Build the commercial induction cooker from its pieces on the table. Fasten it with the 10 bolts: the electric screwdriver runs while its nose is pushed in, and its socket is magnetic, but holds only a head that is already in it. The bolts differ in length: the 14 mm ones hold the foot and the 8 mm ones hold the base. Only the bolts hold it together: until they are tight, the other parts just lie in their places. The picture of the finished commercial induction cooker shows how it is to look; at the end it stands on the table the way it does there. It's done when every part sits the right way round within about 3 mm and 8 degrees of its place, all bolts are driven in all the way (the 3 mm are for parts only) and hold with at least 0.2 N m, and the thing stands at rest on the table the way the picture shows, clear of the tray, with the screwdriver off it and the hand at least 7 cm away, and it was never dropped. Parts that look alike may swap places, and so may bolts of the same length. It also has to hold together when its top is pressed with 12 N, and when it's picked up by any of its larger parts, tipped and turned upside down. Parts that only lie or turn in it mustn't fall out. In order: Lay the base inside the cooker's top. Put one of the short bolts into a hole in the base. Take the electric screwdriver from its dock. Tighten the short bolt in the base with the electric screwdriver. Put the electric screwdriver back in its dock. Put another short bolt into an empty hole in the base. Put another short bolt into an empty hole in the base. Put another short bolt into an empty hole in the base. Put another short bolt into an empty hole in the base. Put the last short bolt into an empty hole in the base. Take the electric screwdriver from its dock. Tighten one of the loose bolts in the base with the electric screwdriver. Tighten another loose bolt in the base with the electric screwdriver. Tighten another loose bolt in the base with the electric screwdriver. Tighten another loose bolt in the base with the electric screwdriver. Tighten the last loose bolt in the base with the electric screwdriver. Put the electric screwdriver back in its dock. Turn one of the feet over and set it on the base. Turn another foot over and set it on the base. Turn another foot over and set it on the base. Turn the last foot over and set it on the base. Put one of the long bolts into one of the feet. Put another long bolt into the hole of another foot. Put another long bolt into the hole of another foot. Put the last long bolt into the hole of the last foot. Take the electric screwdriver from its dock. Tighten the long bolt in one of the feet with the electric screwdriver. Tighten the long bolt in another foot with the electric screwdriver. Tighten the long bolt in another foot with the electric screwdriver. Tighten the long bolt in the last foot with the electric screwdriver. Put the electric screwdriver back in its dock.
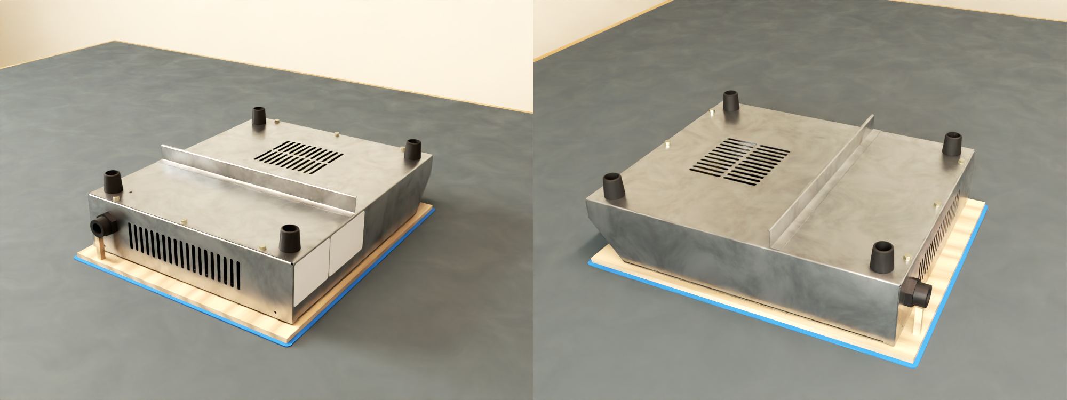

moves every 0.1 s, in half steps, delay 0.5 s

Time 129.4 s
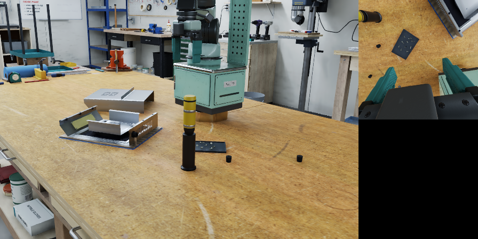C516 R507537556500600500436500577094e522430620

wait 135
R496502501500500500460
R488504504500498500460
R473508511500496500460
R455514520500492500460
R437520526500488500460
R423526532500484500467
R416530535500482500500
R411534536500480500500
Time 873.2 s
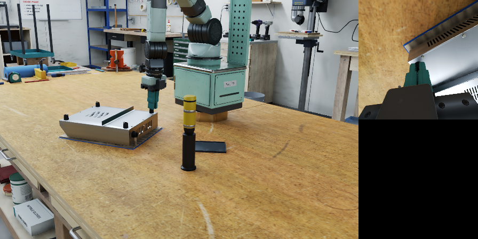C516 R475589595493600506435500424006e487450601

hold
R500498500
R500494500500500500504
R500488500
R502482499
R502486499
R500494500
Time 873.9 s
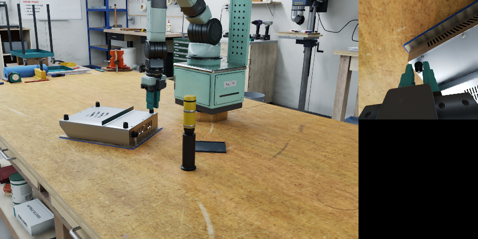C516 R475589595493600506435500424016e487450601

hold
hold
hold
hold
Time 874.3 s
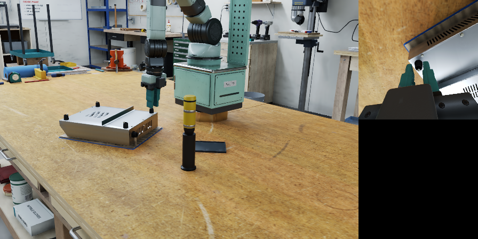C516 R475587595493600506435500424020e486448604

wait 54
R500500500500500500540
R500492497
R502482493
R508468478500504500500
R516456459500508500500
R525452435499512498500
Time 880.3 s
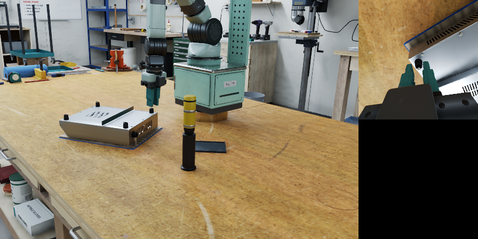C516 R475586595493600506435500424020e486448605

R530456418499516498500
R533458409498520497500
R537460405496520498500
R537464405496520498500
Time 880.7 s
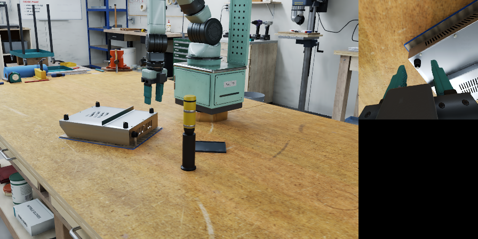C516 R476581591493600506434500425057e485446610

R538470402497522500500
R535470402499522498500
R535466402498522497500
R536466403496522498500
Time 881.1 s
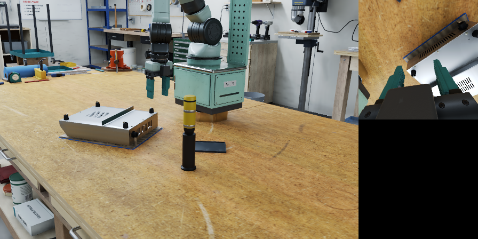C516 R483571572495600505424500435060e489443611

R539470401496522498500
R539474401497520500500
R539476401497522500500
R536476403496522498500e513534452
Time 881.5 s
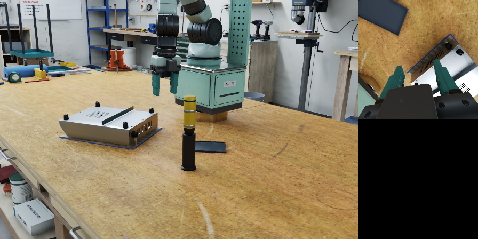C516 R490565554497600504416499446060e492444606

R536474403496522498500
R535476409496520498500
R538480412497518500500
R531484423497516500500
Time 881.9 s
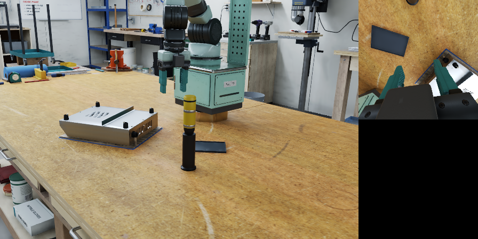C516 R498559534498600503409499460060e495448597

R522488437499512498500
R514490453499508498500
R509494473497506500500
R505496486
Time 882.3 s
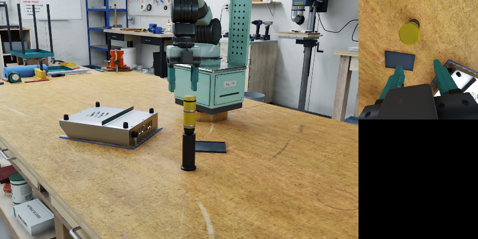C516 R505554514500600501403500474060e499456587

R501498494500500500500
R499500498
hold
hold
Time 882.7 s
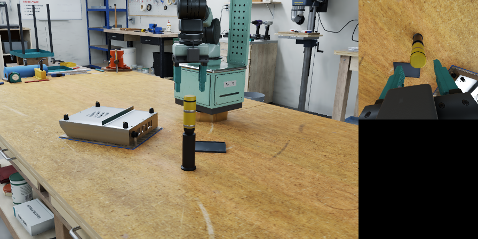C516 R510551502500600500402500482060e504463578

hold
hold
hold
hold
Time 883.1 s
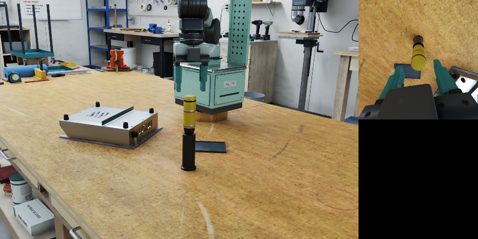C516 R510551501500600500401500483060e504464577

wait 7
R500506500
R500512500
R500526500
R499540498
R499552498
R500556500
R500554500
R498550501
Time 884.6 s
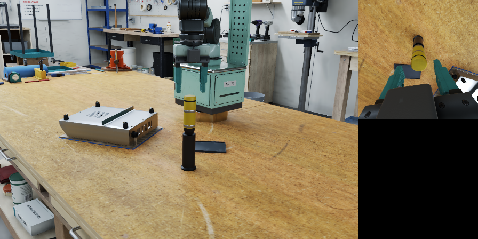C516 R510552501500600500401500483060e504465577

R498540501
R498528501
R500516500
R500510500
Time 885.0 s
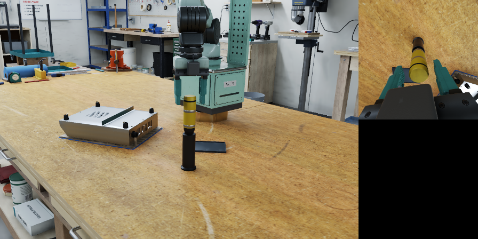C516 R510562501500600500401500483060e504469575

hold
hold
R500498500500500500460
R500500500500500500460
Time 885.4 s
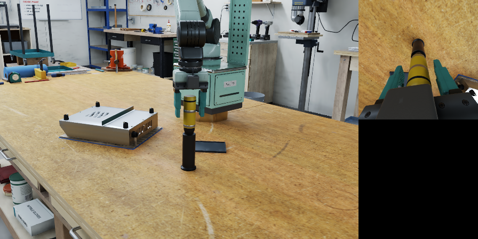C516 R510570501500600500401500483060e503473572

R500500500500500500460
R500500500500500500460
R500500500500500500490
R500500500500500500490
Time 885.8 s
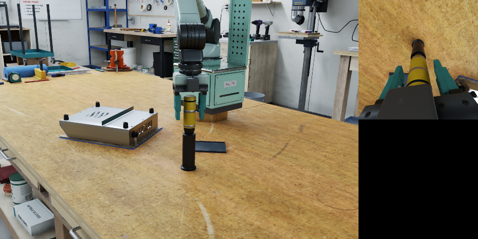C516 R510572501500600500401500483060e503473572

R500500500500500500490
hold
hold
hold
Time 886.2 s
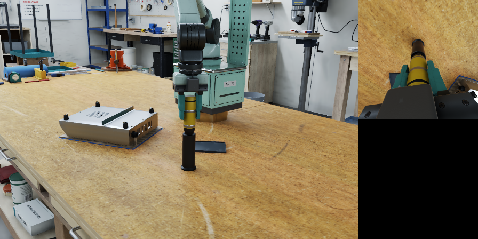C516 R510572501500600500401500483036e503473572

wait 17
R500498500
R500492500
R500484500
R500472500
R500460500
R502448499
R500440497
R500438500
R501434502
R503428500
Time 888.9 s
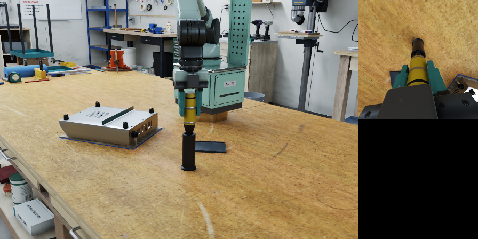C516 R510568501500600500401500483036e504472573

R497426500500502500500
R480428510500508500500
R461436525502516499500
R440450540503526498500
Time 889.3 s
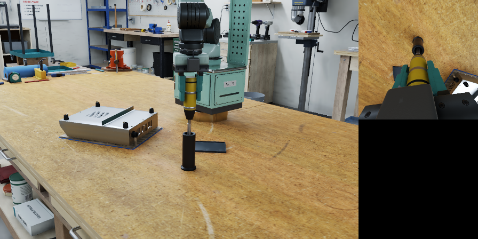C516 R510554501500600500401500483036e505465577

R425470551505534496500e462470542
R421486554505538496500
R419490556505542496500
R422494553503540495500
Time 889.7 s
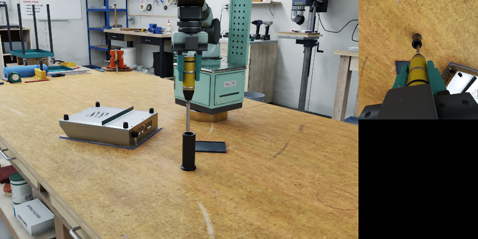C516 R507542503500600500401500487036e505461580

R416498555502542496500
R422500556502542496500
R422504559503542495500
R425506553503540495500
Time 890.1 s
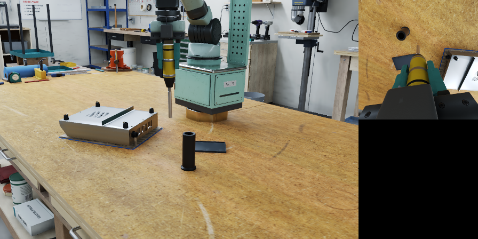C516 R493536513503600502401503511036e498455588

R424510552502540496500
R424514552502540496500
R422518553501540494500
R427522549501536494500
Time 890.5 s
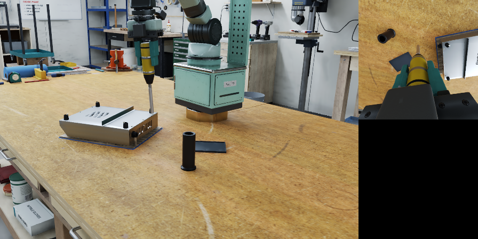C516 R476536524508600502409506541036e492451596

R432526546499532496500
R446530537500524497500
R461532528500518497500
R480528516
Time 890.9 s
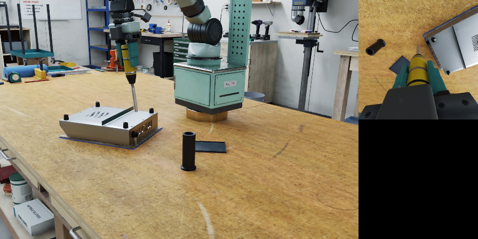C516 R460539535512599501425508565036e487449602

R491518507
R497508502
hold
hold
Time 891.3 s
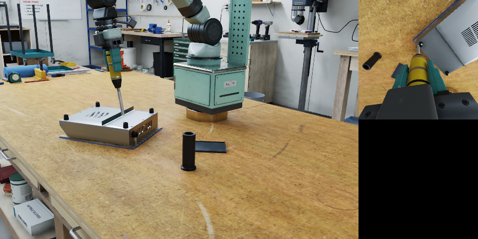C516 R447545544515599499440510579036e480451606

hold
hold
hold
hold
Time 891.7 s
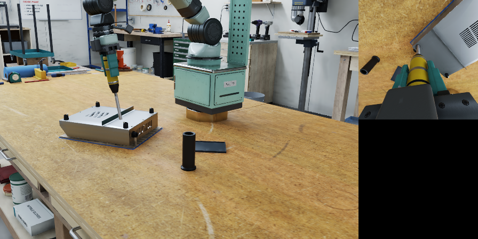C516 R445549546515599498442510581036e478453606

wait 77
R504500502
R508502504
R512502506
R509504505
R508504504
R505506503
R503504500
R500502500
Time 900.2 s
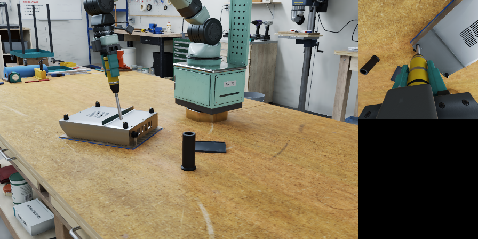C516 R446549546515599498442510581036e478453607

R500500500
R498500501
R498500501
R498500501
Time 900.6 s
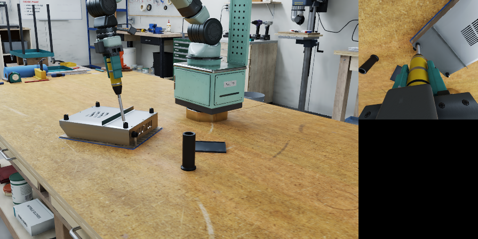C516 R448551547515599498442510581036e479452607

R498500501
R498500501
R498502501
R500502500
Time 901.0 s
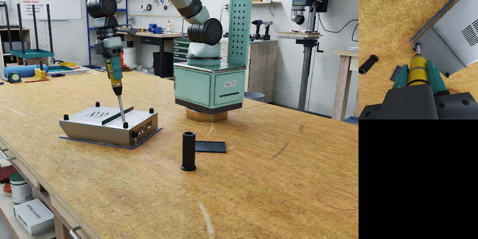C516 R448551547515599498442510581036e479452607

R502502499
R502504499
R502506499
R502506499
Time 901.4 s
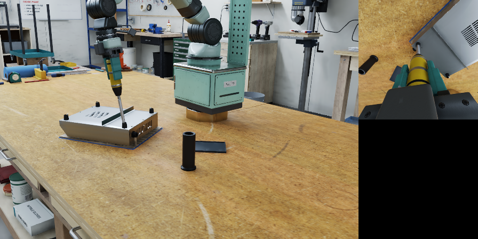C516 R447552547515599498442510581036e478452607

R502506499
hold
hold
R503504500
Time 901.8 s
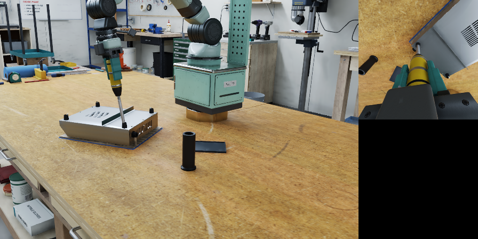C516 R447552547515599498442510581036e478453606

hold
hold
R503504500
R503502500
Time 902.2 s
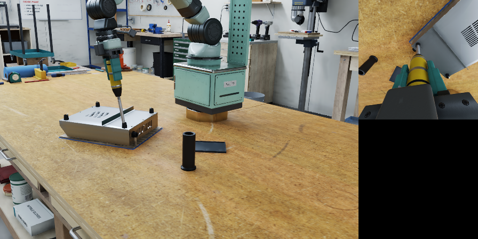C516 R447552547515599498442510581036e478453606

R503500500
hold
hold
R503502500
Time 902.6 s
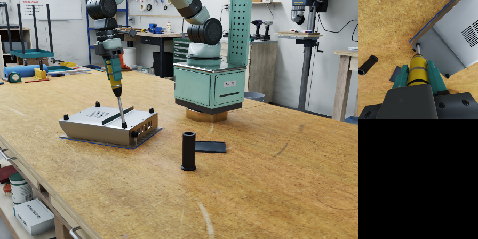C516 R448552547515599498442510581036e478453606

hold
hold
hold
hold
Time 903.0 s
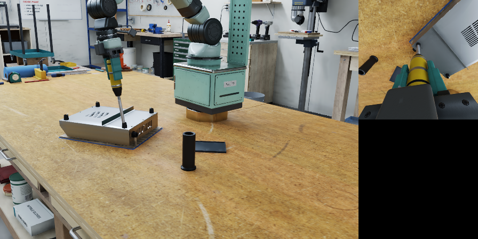C516 R448552547514599498442510581036e479452606

hold
R504500499500502500500
R507498499500502503500
R514496499499500506500
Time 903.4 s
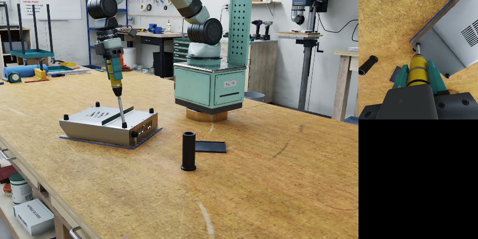C516 R448552547514599498442510581036e479452607

R519496498500500510500
R523496497501500512500
R522496498501500512500
R519496498500500510500
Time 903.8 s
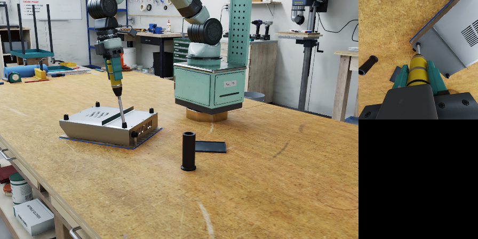C516 R448552547514599498442510581036e479452607

R517498499500500510500
R512500499501500507500
R509502498501500504500
hold
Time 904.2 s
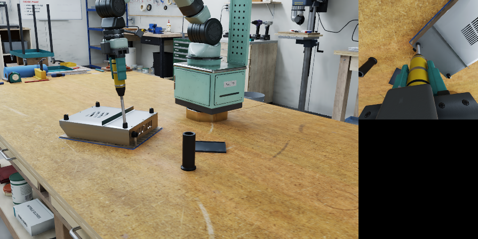C516 R452551547506600499442505581036e485448606

R503500500
hold
hold
hold
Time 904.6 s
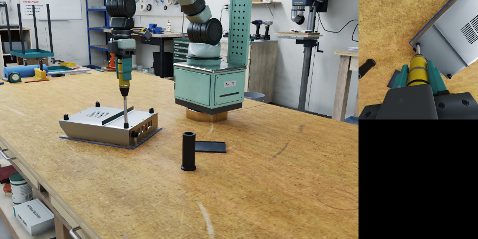C516 R455552546500600499442501581036e488446605

hold
hold
hold
hold
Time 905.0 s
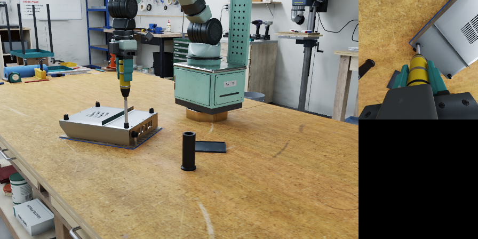C516 R456552547500600499442500581036e489446605

hold
hold
hold
hold
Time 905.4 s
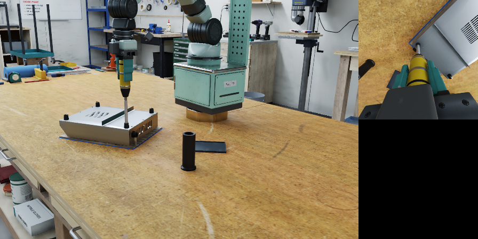C516 R456552547500600499442500581036e489446605

hold
hold
hold
R497500500
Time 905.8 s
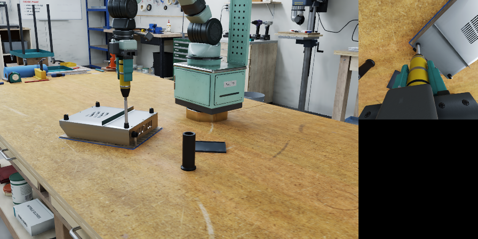C516 R456552546500600499442500581036e489446605

R495504497
R498504497
R503502498
R507500502
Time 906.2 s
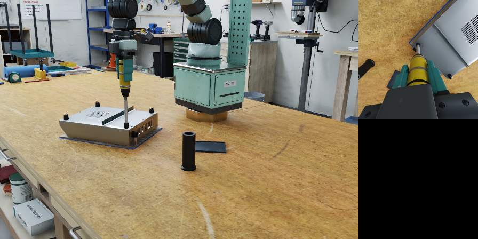C516 R456552546500600499442500581036e489446605

R506502505500500500500
R501502507
R495502506
R492502503
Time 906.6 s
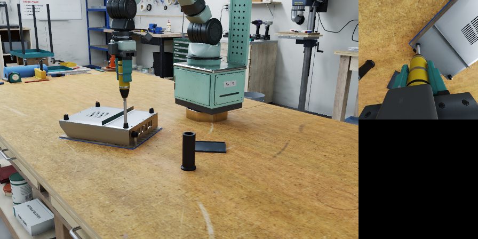C516 R455553546500600499442500581036e488447605

R493502498
R496502495
R501502494
R503500498
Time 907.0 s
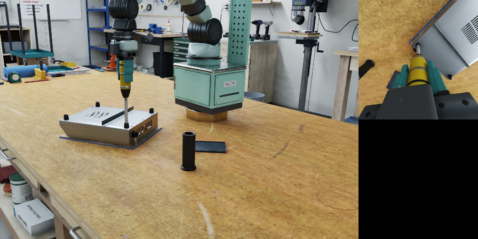C516 R456553547499600499442501581036e489446605

R504502499
R504502502
R502502506
R498502504
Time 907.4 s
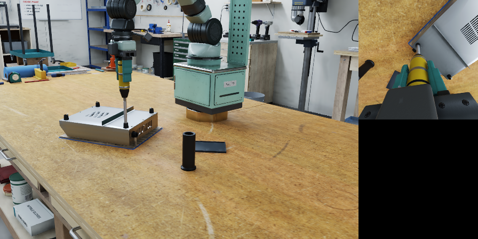C516 R455553547500600499442501581036e488447605

R496502501
hold
R498502497
R500502497
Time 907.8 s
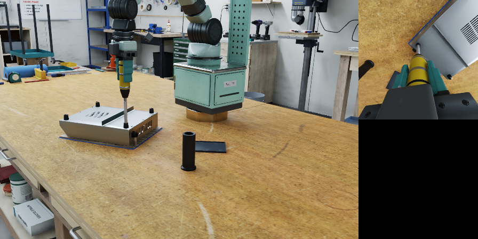C516 R456553547499600500442500581036e489447604

R505504496
R504504499
R501506502
R498506501
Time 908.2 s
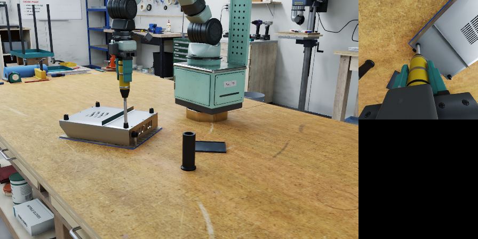C516 R455553547500600499442501581036e488447605

R500508500
R500508500
R500508500
R500508500
